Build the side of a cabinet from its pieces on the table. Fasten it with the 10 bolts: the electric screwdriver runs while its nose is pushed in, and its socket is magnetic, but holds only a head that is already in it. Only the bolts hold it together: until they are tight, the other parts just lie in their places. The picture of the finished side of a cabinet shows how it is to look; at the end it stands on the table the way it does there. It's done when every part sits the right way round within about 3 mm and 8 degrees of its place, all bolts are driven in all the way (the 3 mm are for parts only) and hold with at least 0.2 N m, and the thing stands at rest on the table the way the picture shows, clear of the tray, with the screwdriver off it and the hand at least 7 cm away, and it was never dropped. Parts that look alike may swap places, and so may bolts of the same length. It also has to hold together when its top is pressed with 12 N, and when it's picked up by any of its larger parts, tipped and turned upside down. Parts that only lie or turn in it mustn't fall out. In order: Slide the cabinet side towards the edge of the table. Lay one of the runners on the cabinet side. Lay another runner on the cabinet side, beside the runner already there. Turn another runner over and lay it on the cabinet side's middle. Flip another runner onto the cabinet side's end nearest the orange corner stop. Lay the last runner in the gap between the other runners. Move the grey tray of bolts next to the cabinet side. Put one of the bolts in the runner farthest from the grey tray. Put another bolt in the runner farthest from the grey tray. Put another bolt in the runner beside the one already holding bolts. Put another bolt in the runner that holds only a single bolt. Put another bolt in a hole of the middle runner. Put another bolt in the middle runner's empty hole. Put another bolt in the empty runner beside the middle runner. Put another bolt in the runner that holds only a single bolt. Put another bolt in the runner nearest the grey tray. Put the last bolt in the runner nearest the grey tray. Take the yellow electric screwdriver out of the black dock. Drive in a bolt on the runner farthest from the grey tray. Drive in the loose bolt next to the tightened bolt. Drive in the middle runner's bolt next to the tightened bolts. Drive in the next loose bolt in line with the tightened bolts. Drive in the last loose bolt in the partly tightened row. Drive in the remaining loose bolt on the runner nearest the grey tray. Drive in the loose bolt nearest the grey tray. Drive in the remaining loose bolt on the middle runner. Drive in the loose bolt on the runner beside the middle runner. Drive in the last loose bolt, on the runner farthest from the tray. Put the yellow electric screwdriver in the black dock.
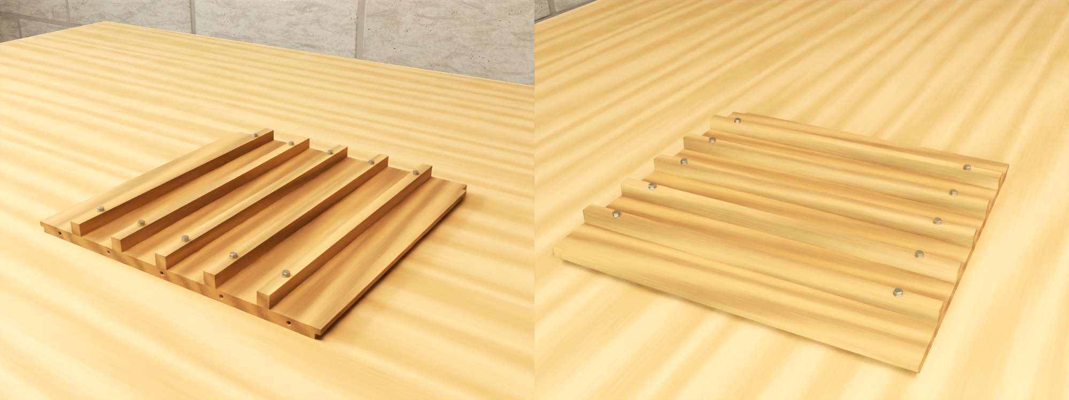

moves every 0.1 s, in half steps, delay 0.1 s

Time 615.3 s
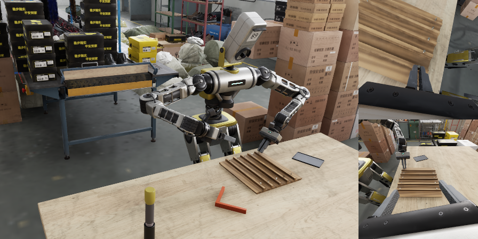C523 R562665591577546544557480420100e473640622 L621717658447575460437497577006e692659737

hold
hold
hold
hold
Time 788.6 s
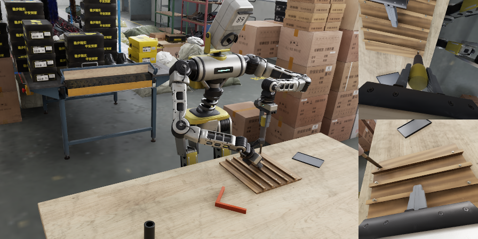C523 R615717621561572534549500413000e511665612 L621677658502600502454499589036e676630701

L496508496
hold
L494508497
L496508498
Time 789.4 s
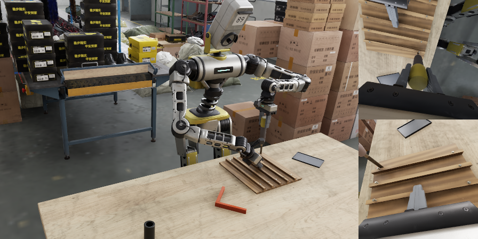C523 R615717621561571534549500413000e511665612 L621678657503600500454501589036e676630701

hold
hold
L494510500
hold
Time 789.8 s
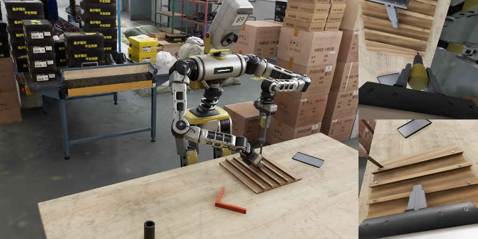C523 R615717621561571534549500413000e511665612 L621678657502600500454501589036e676630701

L496510501
hold
hold
L496512501
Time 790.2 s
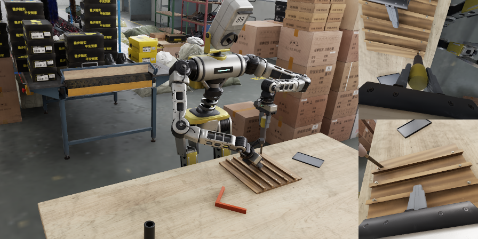C523 R615717621561571534549500413000e511665612 L621678657502600500454501589036e676630701

hold
hold
hold
L496510501
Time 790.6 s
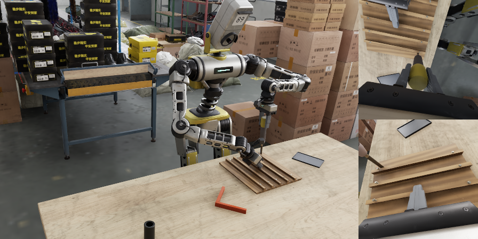C523 R615717621561571534549500413000e511665612 L621678657503600500454501589036e676630701

hold
Le477576519
hold
hold
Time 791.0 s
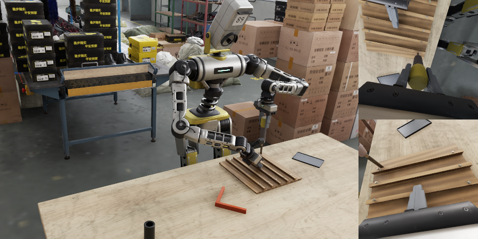C523 R615717621561571534549500413000e511665612 L621678657502600500454501589036e674636702

hold
hold
hold
hold
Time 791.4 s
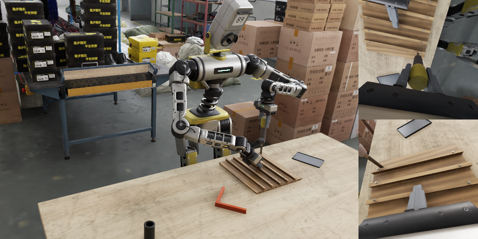C523 R615717621561571534549500413000e511665612 L621678657502600500454501589036e673639703

hold
hold
hold
hold
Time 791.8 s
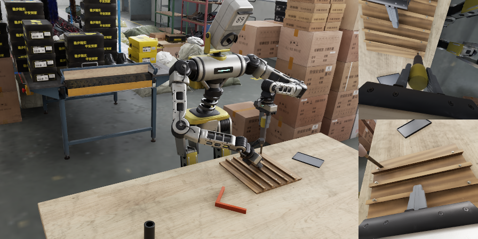C523 R615717621561571534549500413000e511665612 L621678657502600500454501589036e673640703

hold
hold
hold
hold
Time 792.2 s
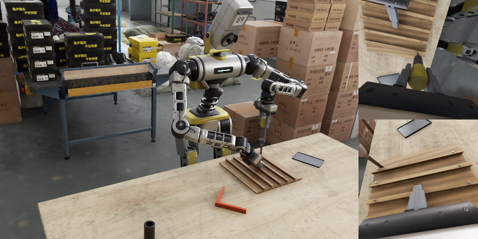C523 R615717621561571534549500413000e511665612 L621678657502600500454501589036e673640703

hold
hold
hold
hold
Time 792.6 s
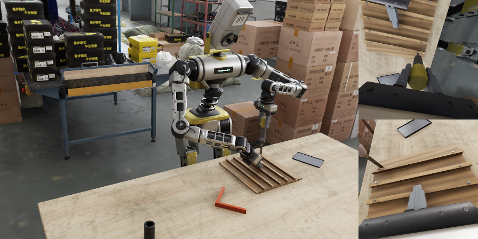C523 R615717621561571534549500413000e511665612 L621678657502600500454501589036e673640703

hold
hold
hold
hold
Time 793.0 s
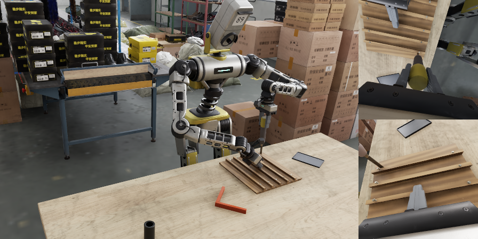C523 R615717621561571534549500413000e511665612 L621678657502600500454501589036e673640703

hold
hold
hold
hold
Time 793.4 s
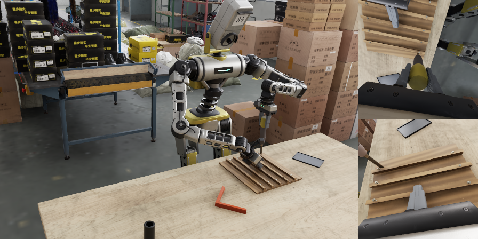C523 R615717621561571534549500413000e511665612 L621678657502600500454501589036e673640703

hold
hold
hold
hold
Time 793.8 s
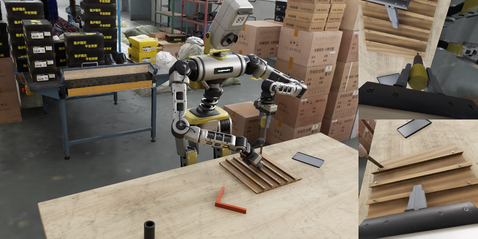C523 R615717621561571534549500413000e511665612 L621678657502600500454501589036e673640703

hold
hold
hold
hold
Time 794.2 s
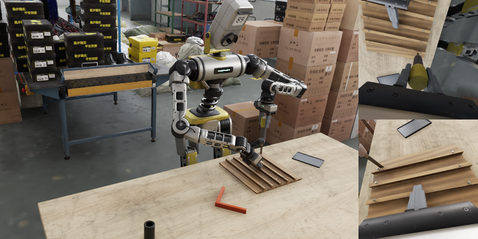C523 R615717621561571534549500413000e511665612 L621678657502600500454501589036e673640703

hold
hold
hold
hold
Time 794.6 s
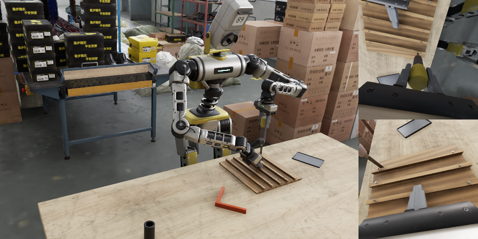C523 R615717621561571534549500413000e511665612 L621678657502600500454501589036e673639703

hold
hold
hold
hold
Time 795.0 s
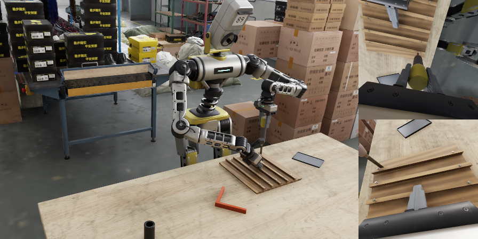C523 R615717621561571534549500413000e511665612 L621678657502600500454501589036e673640703

hold
hold
hold
hold
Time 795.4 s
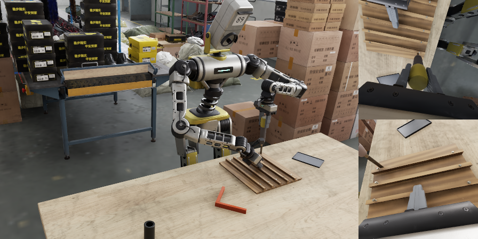C523 R615717621561571534549500413000e511665612 L621678657502600500454501589036e673640703

hold
hold
hold
hold
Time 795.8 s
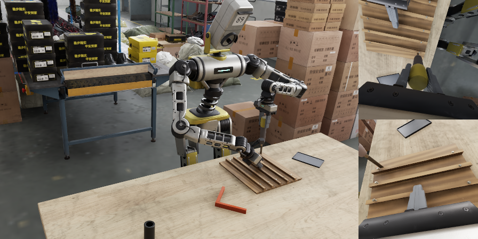C523 R615717621561571534549500413000e511665612 L621678657502600500454501589036e673640703

hold
hold
hold
hold
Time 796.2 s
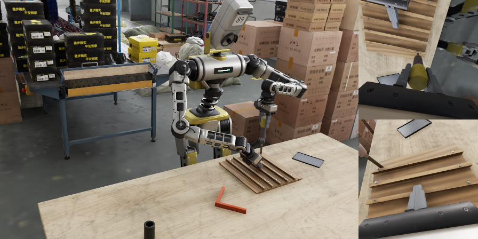C523 R615717621561571534549500413000e511665612 L621678657502600500454501589036e673640703

hold
hold
hold
hold
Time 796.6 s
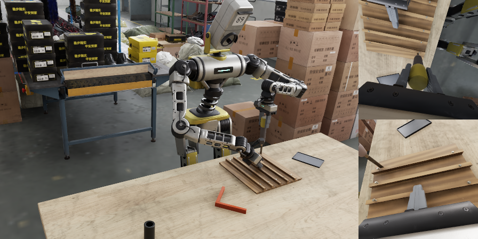C523 R615717621561571534549500413000e511665612 L621678657502600500454501589036e673640703

hold
hold
hold
hold
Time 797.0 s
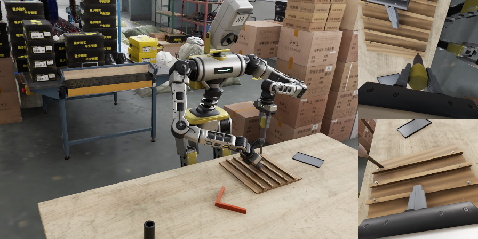C523 R615717621561571534549500413000e511665612 L621678657502600500454501589036e673640703

hold
hold
hold
hold
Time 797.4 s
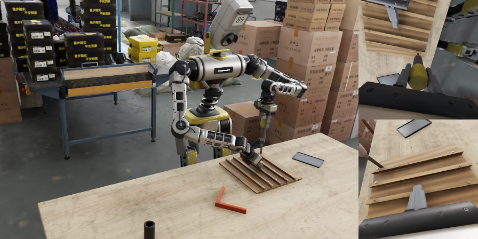C523 R615717621561571534549500413000e511665612 L621678657502600500454501589036e673640703

hold
hold
hold
hold
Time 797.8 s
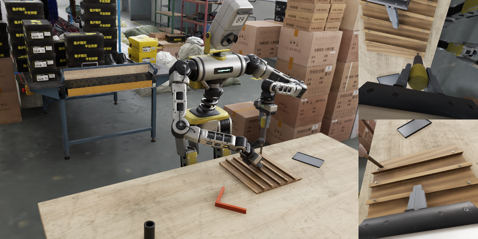C523 R615717621561571534549500413000e511665612 L621678657502600500454501589036e673640703

hold
hold
hold
hold
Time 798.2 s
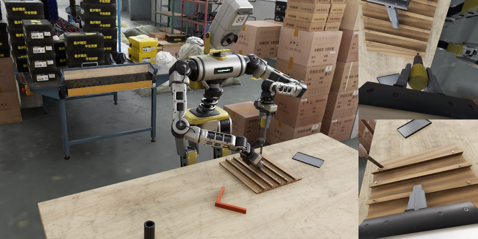C523 R615717621561571534549500413000e511665612 L621678657502600500454501589036e673640703

hold
hold
hold
hold
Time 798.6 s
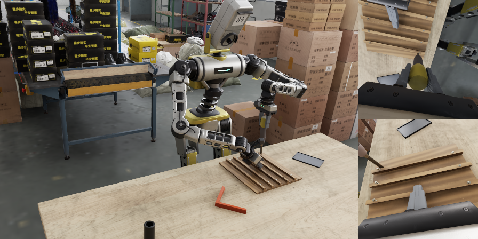C523 R615717621561571534549500413000e511665612 L621678657502600500454501589036e673640703

hold
hold
hold
hold
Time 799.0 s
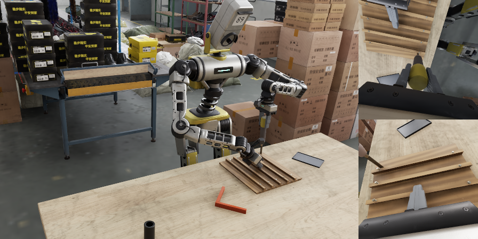C523 R615717621561571534549500413000e511665612 L621678657502600500454501589036e673640703

hold
hold
hold
hold
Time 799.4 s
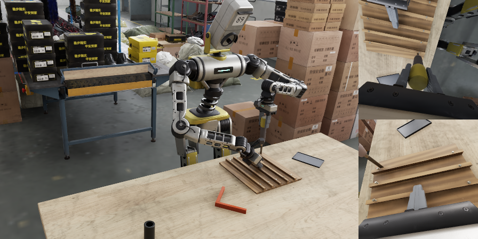C523 R615717621561571534549500413000e511665612 L621678657502600500454501589036e673640703

hold
hold
hold
hold
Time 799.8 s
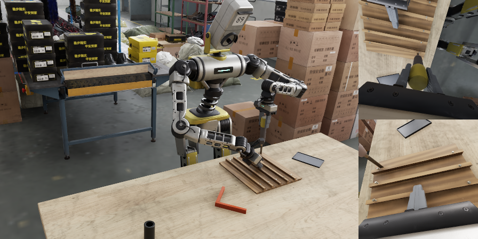C523 R615717621561571534549500413000e511665612 L621678657502600500454501589036e673640703

hold
hold
hold
hold
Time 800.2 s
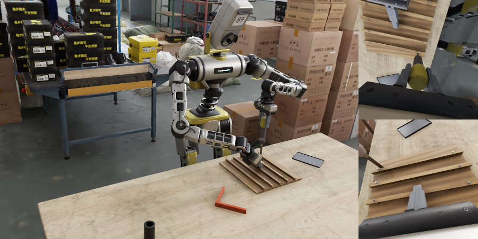C523 R615717621561571534549500413000e511665612 L620678657502600500454501589036e673640703

hold
hold
hold
hold
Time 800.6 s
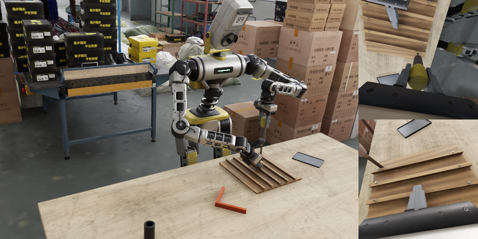C523 R615717621561571534549500413000e511665612 L621678657502600500454501589036e673639703

hold
hold
hold
hold
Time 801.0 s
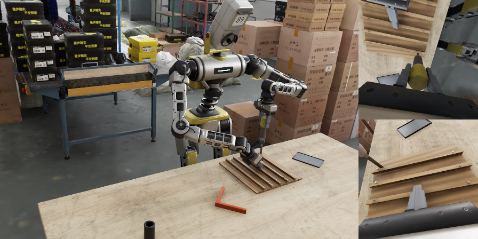C523 R615717621561571534549500413000e511665612 L621678657502600500454501589036e673640703

hold
hold
hold
hold
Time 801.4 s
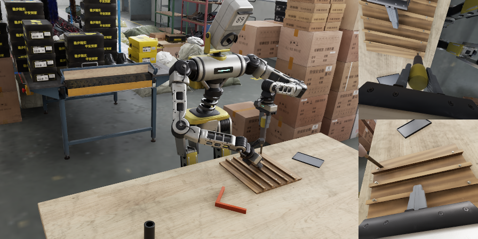C523 R615717621561571534549500413000e511665612 L621678657502600500454501589036e673640703

hold
hold
hold
hold
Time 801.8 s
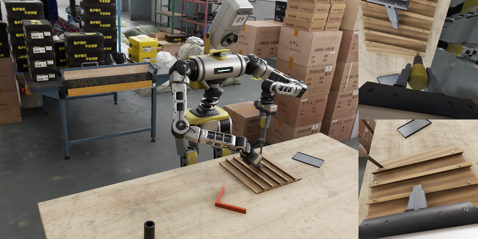C523 R615717621561571534549500413000e511665612 L620678657502600500454501589036e673639703

hold
hold
hold
hold
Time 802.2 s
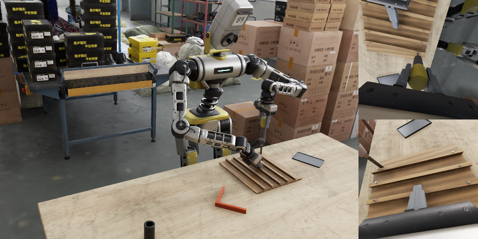C523 R615717621561571534549500413000e511665612 L620678657502600500454501589036e673640703

hold
hold
hold
hold
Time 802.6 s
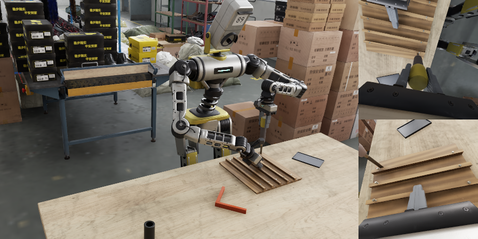C523 R615717621561571534549500413000e511665612 L621678657502600500454501589036e673640703

hold
hold
hold
hold
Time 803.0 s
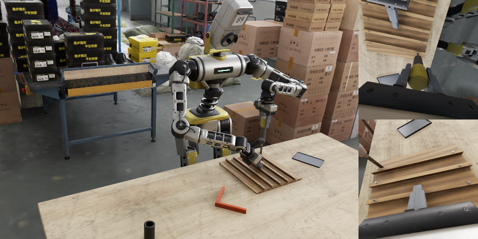C523 R615717621561571534549500413000e511665612 L621678657502600500454501589036e673640703

hold
hold
hold
L499508501
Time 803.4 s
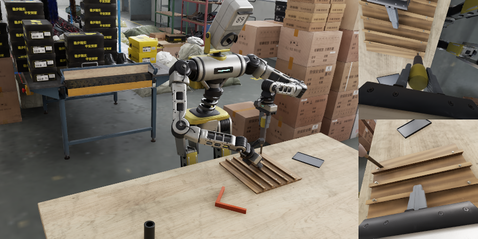C523 R615717621561571534549500413000e511665612 L620678657502600500454501589036e673640703

L501506501e505490509
L507500502
L510494502e510478510
L511488503
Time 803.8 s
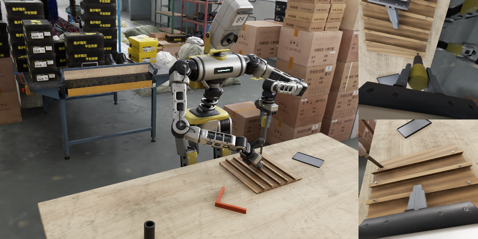C523 R615717621561571534549500413000e511665612 L621677657500600500454500589036e674638704

L510480502
L504470499e507478493
L500464497e510466487
L499464499
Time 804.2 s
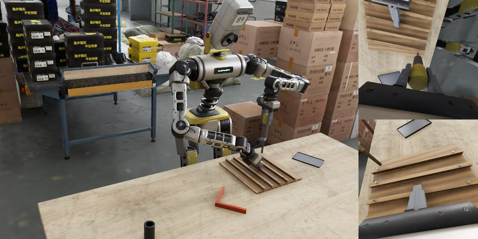C523 R615717621561571534549500413000e511665612 L623672657500600501454499589036e675633704

L500464500e506470492
L497464500e506464489
L492466497
L489472497e500478480
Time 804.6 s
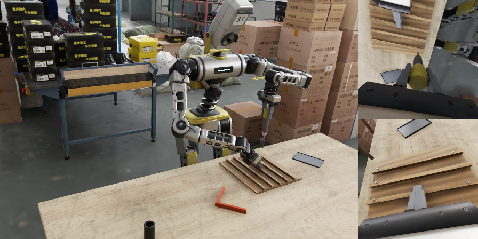C523 R615717621561571534549500413000e511665612 L622665657500600501454499589036e677626702

L490478498
L496486501
hold
hold
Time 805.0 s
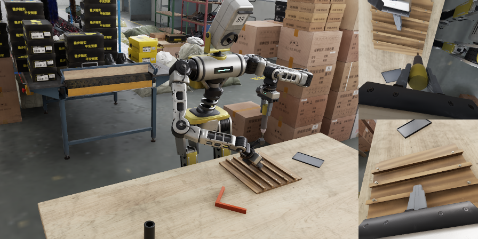C523 R615717621561571534549500413000e511665612 L620661657500600501454499589036e677623699

hold
hold
hold
hold
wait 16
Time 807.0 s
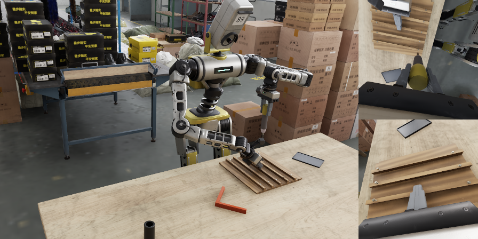C523 R615717621561571534549500413000e511665612 L620661657500600500454499589036e677623699

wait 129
L499506499e503496503
L499514499499500501500
L497522497498500504500
L496528498497500506500
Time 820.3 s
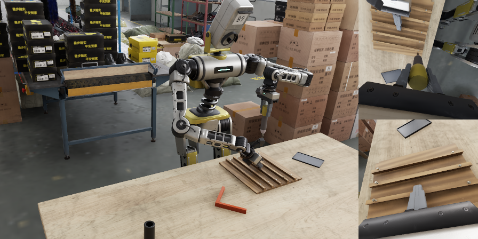C523 R615717621561571534549500413000e511665612 L620663657499600500454500589036e677623699

L499526499
L501520501
L503512500
L500506500
